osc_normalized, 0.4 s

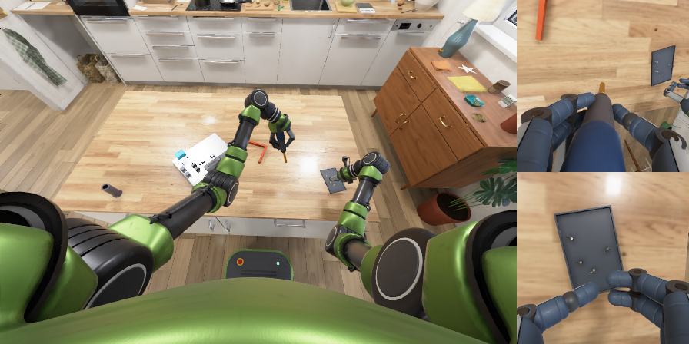R 532 -411 76, 25 -15 -96, 13 -97 19, 8, tips 0 -13 129, 12 12 130, -12 12 131. L 606 -92 254, -16 -25 -95, -7 -96 26, 18, tips 0 17 144, 12 -18 146, -12 -20 146. Base. Camera 102 1 876, 50 2 -87, 4 -100 0

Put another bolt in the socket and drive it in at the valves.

[0.213, -0.091, -0.178, 0.004, -0.008, -0.164, 0.88, 0.000, 0.000, 0.000, 0.000, 0.000, 0.000, 0.000, 0.000, 0.000, 0.000, 0.000, 0.000, 0.000, 0.000, 0.000, 0.94, 0.000, 0.000, 0.000, 0.000, 0.000, 0.000, 0.000, 0.000, 0.000, 0.000, 0.000, 0.000]
